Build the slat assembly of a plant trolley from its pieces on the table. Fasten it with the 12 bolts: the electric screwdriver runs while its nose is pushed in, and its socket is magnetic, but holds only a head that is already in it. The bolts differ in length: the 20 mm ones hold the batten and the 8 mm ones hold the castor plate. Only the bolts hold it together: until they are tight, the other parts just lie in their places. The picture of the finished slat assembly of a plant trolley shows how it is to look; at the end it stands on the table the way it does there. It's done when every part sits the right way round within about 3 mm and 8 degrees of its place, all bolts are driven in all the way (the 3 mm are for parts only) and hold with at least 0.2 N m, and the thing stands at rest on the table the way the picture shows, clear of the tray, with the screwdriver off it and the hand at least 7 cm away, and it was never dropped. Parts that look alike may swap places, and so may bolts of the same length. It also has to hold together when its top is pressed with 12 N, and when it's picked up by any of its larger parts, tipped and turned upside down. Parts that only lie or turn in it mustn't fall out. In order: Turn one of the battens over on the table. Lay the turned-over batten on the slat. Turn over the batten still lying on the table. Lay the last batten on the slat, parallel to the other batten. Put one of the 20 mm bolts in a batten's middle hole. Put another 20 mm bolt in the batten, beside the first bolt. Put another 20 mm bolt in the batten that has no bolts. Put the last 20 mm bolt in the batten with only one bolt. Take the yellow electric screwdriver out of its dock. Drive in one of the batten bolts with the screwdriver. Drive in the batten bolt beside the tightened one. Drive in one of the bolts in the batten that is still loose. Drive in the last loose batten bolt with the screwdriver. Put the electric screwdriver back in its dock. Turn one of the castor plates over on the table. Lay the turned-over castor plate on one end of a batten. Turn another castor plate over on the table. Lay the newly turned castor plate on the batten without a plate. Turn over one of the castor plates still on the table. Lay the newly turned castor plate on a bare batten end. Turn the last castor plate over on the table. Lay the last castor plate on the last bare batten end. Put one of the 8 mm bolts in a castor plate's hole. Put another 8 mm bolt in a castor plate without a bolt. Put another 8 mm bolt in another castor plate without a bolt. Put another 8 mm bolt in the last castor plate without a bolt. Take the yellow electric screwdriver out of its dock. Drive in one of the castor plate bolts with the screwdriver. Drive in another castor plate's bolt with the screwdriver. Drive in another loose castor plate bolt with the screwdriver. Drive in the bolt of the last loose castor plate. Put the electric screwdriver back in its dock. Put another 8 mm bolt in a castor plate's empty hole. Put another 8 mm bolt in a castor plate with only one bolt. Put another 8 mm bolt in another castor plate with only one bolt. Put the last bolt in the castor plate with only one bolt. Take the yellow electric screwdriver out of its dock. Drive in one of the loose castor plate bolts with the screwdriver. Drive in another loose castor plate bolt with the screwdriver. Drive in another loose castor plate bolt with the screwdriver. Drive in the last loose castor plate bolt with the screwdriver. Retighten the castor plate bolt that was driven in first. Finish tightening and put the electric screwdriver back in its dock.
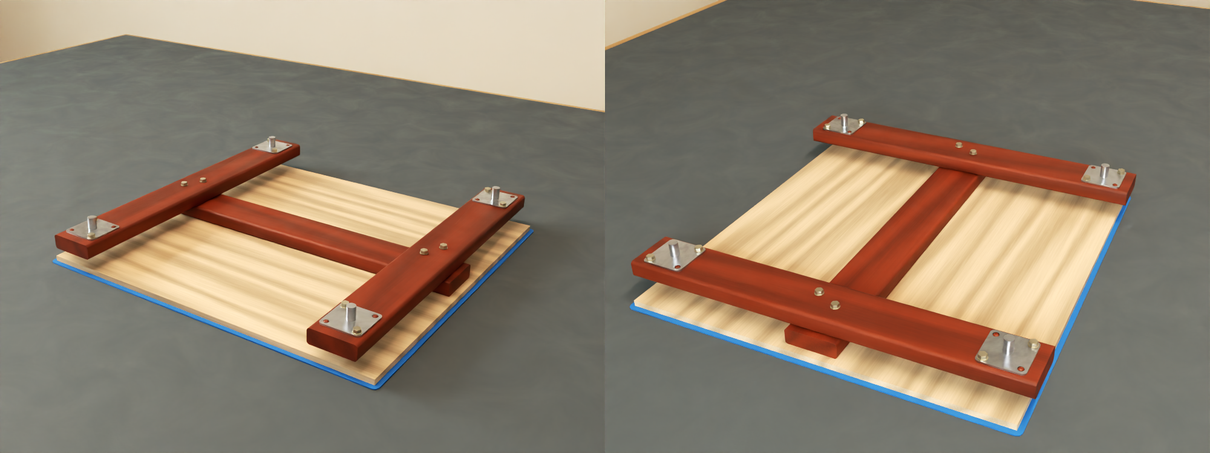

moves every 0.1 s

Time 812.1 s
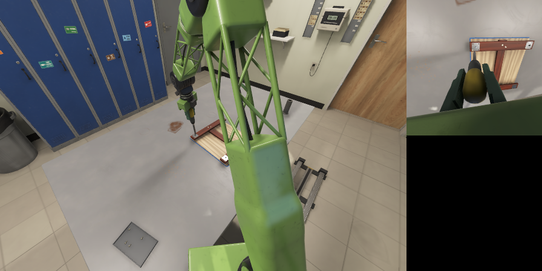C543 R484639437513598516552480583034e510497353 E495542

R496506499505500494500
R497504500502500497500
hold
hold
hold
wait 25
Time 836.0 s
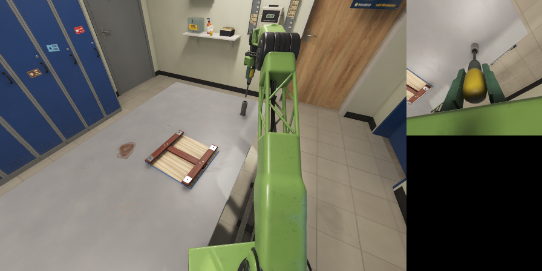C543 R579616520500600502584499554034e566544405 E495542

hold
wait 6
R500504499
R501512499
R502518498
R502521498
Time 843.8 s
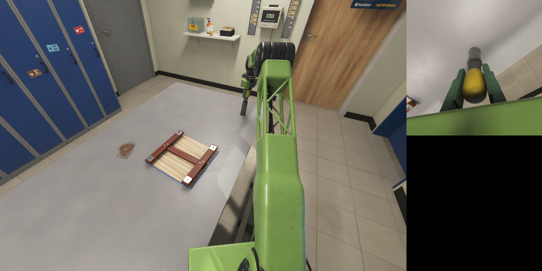C543 R580652520500600503584499554034e567552410 E495542

R501498500
R501499500500500500518
hold
hold
hold
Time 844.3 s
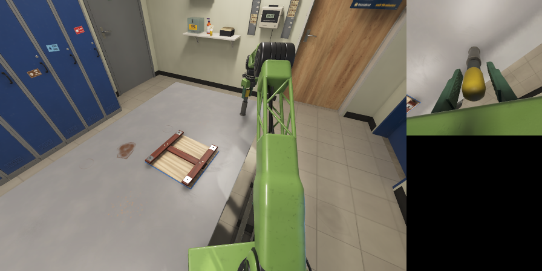C543 R580652520500600502584499554052e568553411 E495542

R499497500
R499490499
R499482499
R500475499500500500505
R499472500500500500504
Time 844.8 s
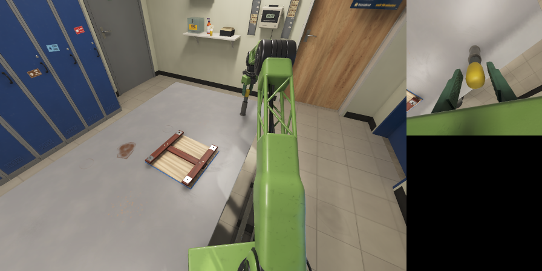C543 R580644520500600502584499554053e567550409 E495542

R500470499
R500469499
R500469499
R500469500500500500503
R500470500
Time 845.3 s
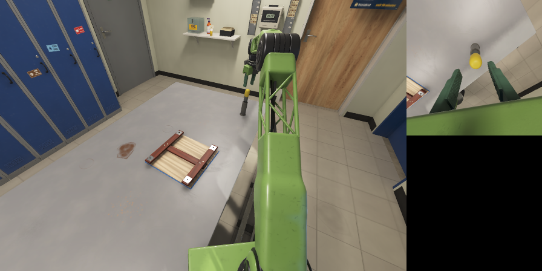C543 R579627519500600502584499554056e567544406 E495542

R500472500500500500504
R500478500
R500486501
R500494501
hold
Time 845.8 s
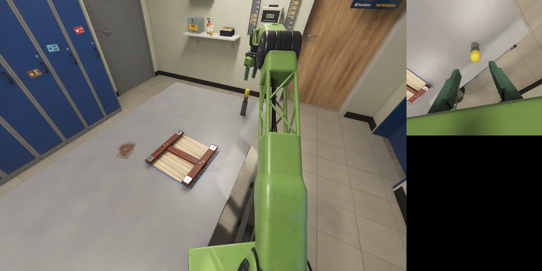C543 R579617519500600503584499554060e567543405 E495542

hold
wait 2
B500500502
B500500507
B500500514
B500499520
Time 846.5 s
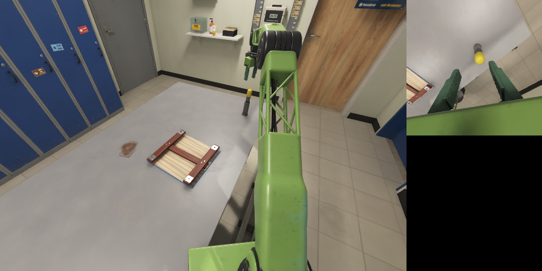C543 R579617519500600502584499554060e566543405 E495542

B501499526
B502500532
B501499538
B501499544
B501499549
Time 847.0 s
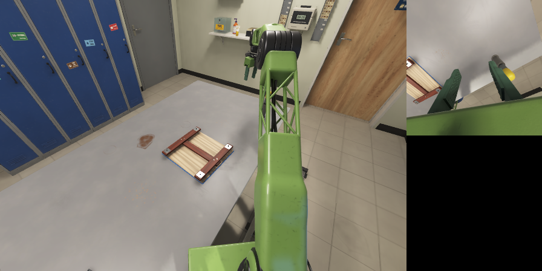C543 R580617519500600503584499554060e566543405 E495542

B501498554
B502499558
B502498563
B502498567
B502498570
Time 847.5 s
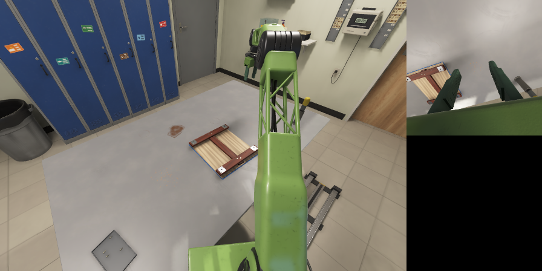C543 R579617519500600502584499554060e562543405 E495542

B501497573
B502497576
B502497579
B502497581
B502496582
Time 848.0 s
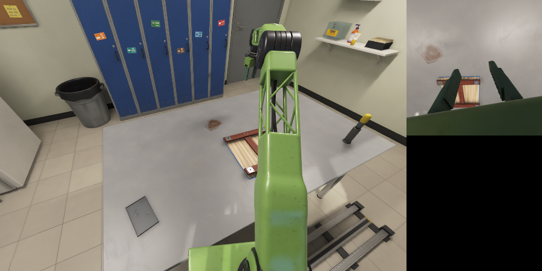C543 R579617519500600502584499554060e566543405 E495542

B501496582
B501496582
B500496582
B500496582
B501497581
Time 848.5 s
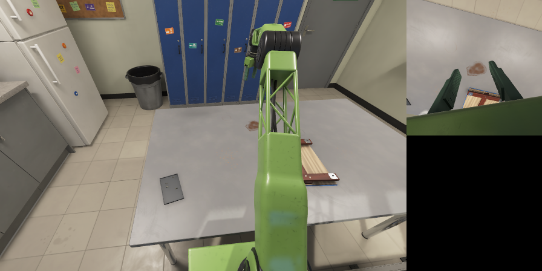C543 R579617519500600502584499554060e566543405 E495542

B500497579
B499497576
B500496574
B500496571
B499497567
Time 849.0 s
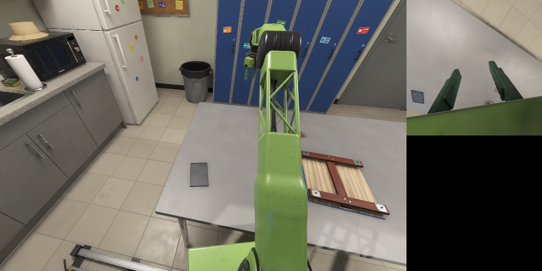C543 R579617519500600502584499554060e566543404 E495542

B499498563
B499498559
B499498555
B499498550
B499499544
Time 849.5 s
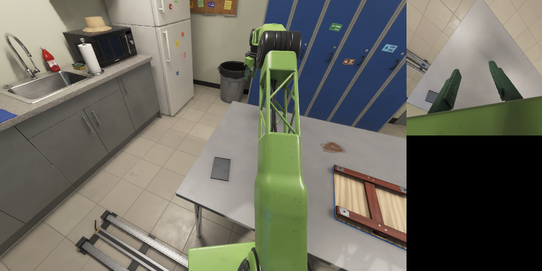C543 R579617519500600502584499554060e567543405 E495542

B500499538
B500499533
B499500527
B499499521
B500499515
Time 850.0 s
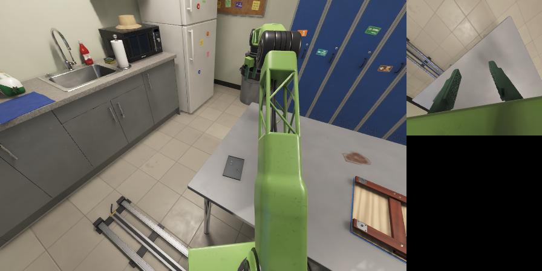C543 R579617519500600502584499554060e567543405 E495542

B500500508
hold
hold
hold
hold
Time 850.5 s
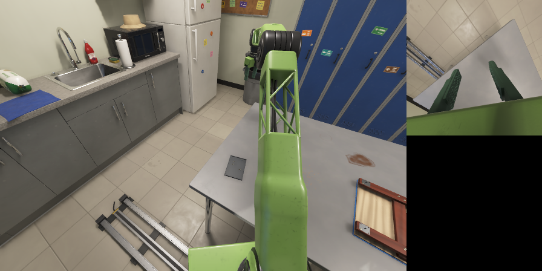C543 R579617519500600502584499554060e567543405 E495542

hold
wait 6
R500501498500500500503
R498505491499499498503
R496509483497498496497
R492514473495497495500
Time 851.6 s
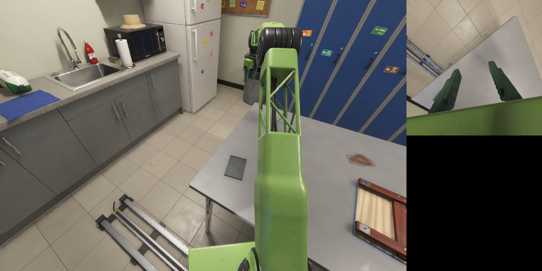C543 R578619515503600501583498555057e565539403 E495542

R490520465494496494497
R489521460493496492500
R488522458493495491500
R488522457492495492500
R488521456492496492496
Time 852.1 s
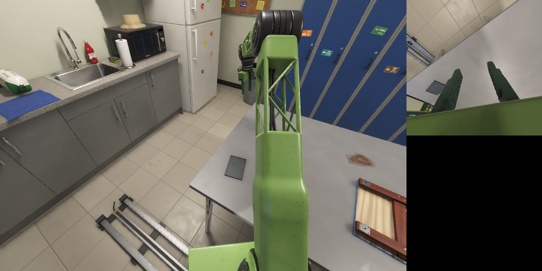C543 R572631493517598489577494563054e557528394 E495542

R488522457492496491500
R488521456492495491497
R488520457493495492500
R488521457492495492500
R488521458492495492500
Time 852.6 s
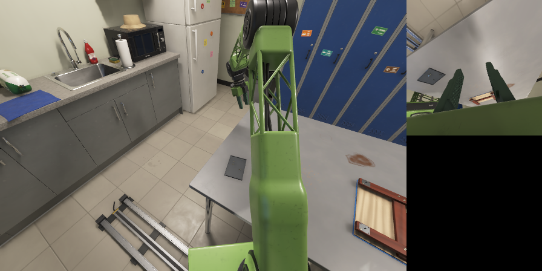C543 R566643469534591478570491571048e547521389 E495542

R489521459492496492495
R489520459493496491500
R488521459492496491500
R487520458492496492500
R488521459492495492496
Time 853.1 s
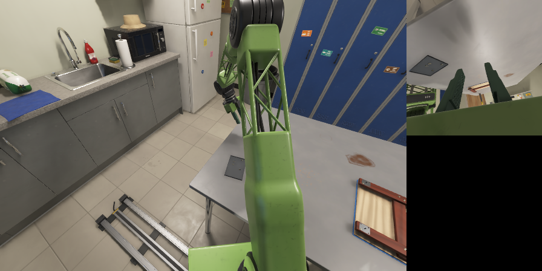C543 R559655446551581470562490578043e537520387 E495542

R489521458492495492500
R489522458493496492497
R489521459493496492500
R488521459492496492500
R489521459492496492500
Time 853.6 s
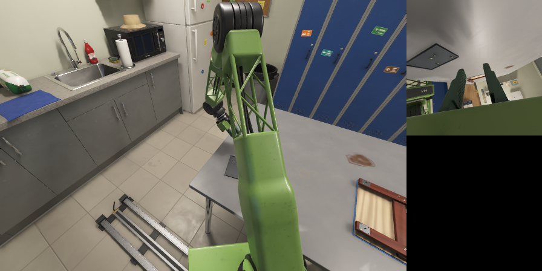C543 R553667423565567465553493585037e524525390 E495542

R489520458493495492496
R488520459493495492500
R487521460492496492497
R489520463493496492500
R490517466494497493500
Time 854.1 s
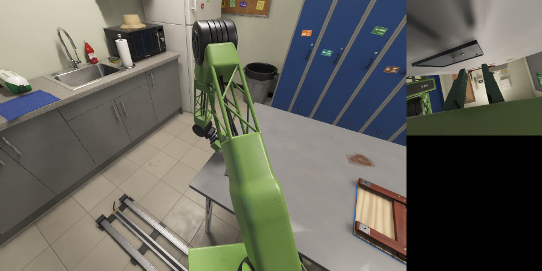C543 R548678402577552464545496589031e508535395 E495542

R493512474495498495500
R496508483497498497500
R498504492
R499501498499500500503
hold
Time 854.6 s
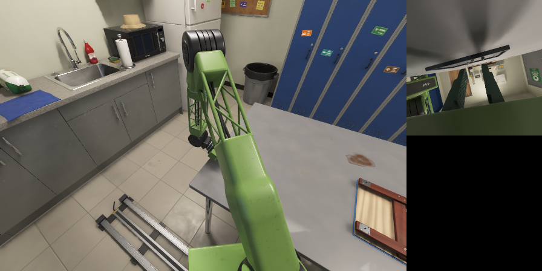C543 R545683392582545464541499591031e501541397 E495542

hold
R500500500500500500496
hold
hold
hold
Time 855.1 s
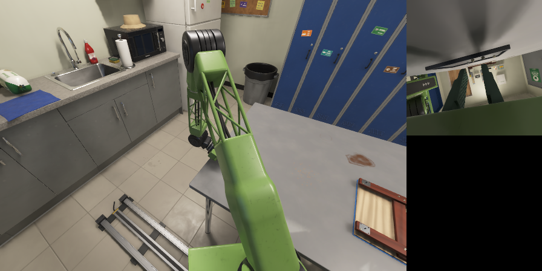C543 R545683392582545464541499591030e501541397 E495542

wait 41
R501502500500501500488
R505506499
R507507499500500500486
R505506499
R503505499
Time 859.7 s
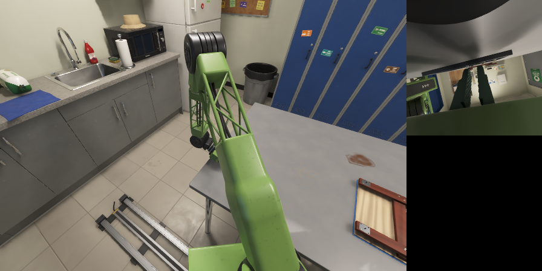C543 R547685392582545463541499591014e503543399 E495542

R502505500
R501504499
R500504499
R500503499
R500503500500501500503
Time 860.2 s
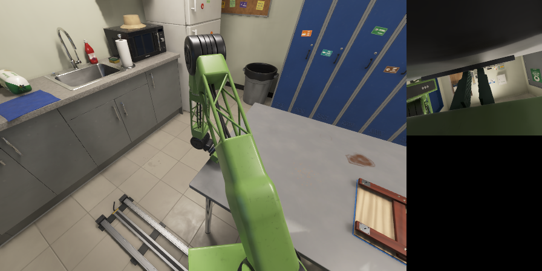C543 R547687392582544464541499591014e503545400 E495542

R501503500500501500503
hold
R500503499500500501497
hold
hold
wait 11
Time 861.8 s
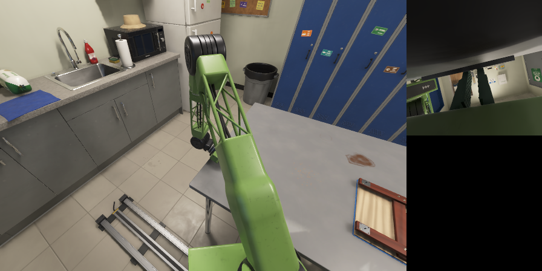C543 R547687392582544463542499591014e503545400 E495542

hold
hold
R501503499500500500493
R501503499500500500493
R500503500500500501488
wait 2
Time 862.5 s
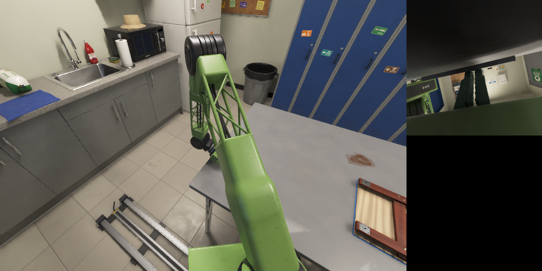C543 R547687391582544463542499591006e503545400 E495542

hold
R500501500
R500496500
R500491500
R500489500
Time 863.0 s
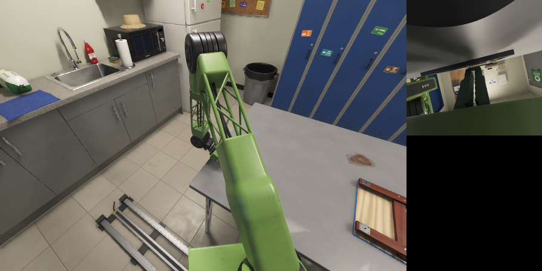C543 R547684391581545463542499591006e503543399 E495542

R500491501
R500495501
hold
hold
hold
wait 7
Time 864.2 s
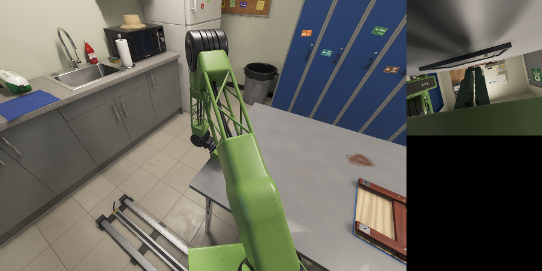C543 R547682392582545463542499591006e504541397 E495542

R500496500
R501488500
R501479499
R500471499
R499470500
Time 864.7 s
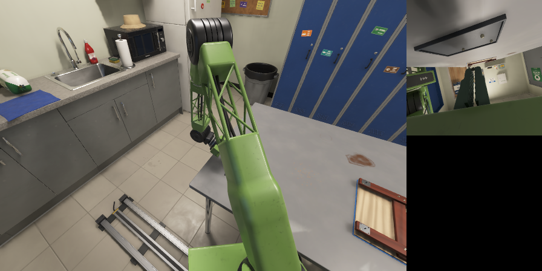C543 R548674391581545463542499591006e506533392 E495542

R499477501
R499487501
R500494500
hold
hold
hold
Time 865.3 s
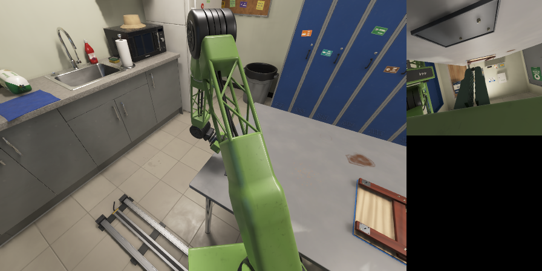C543 R547667391581544463542499591006e507527387 E495542

hold
B502502496
B504505488
B507509478
B510513470
B513518462
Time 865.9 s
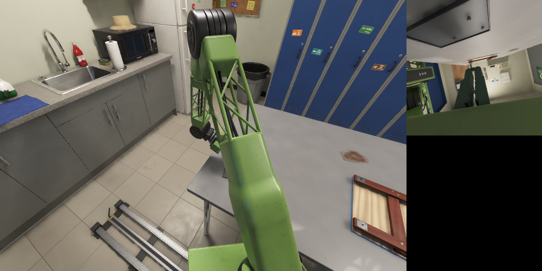C543 R547667391581545463542499591006e508527389 E495542

B515522455
B517526448
B518530442
B518535436
B519539431
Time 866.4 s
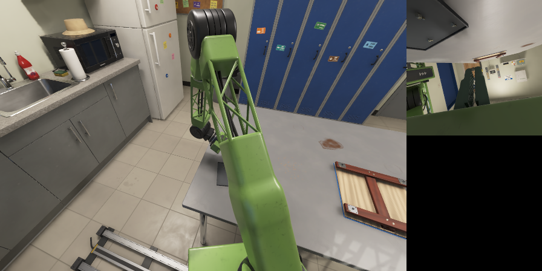C543 R547667391581545463542499591006e507527388 E495542

B518542427
B516545424
B514548422
B511550421
B508551421
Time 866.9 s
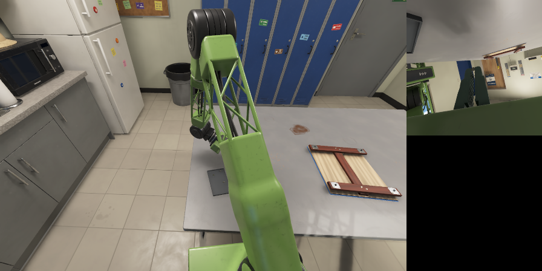C543 R547667391581545463542499591006e507527388 E495542

B505551421
B502550422
B499547425
B496544429
B494541434
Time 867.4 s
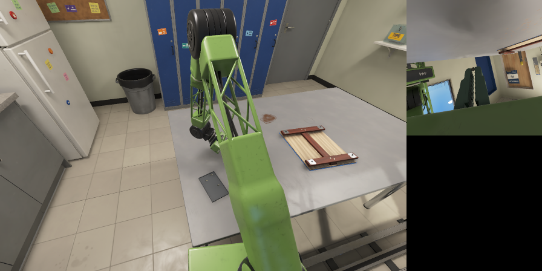C543 R547667391581545463542499591006e507527387 E495542

B493537439
B492532445
R500500500 B492527451
B492522458
B493518466
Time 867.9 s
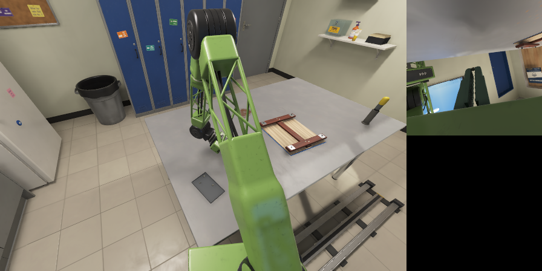C543 R547667391581545463542499591006e508527388 E495542

B495513474
B496508483
B498504492
hold
hold
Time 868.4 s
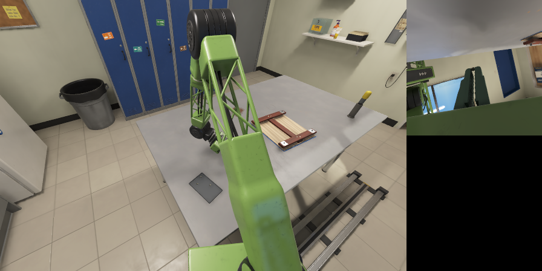C543 R547667391582544463542499591006e507527387 E495542

hold
hold
hold
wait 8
R502500502502502500500
R504499506507506499500
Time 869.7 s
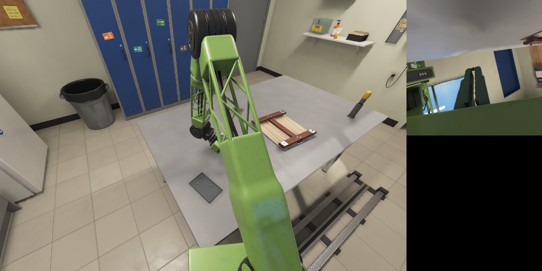C543 R547667392581545463542499591006e508527388 E495542

R507499512512511498500
R509499517517515497500
R511498520520517496500
R512498521521519495500
R512498523521519495500
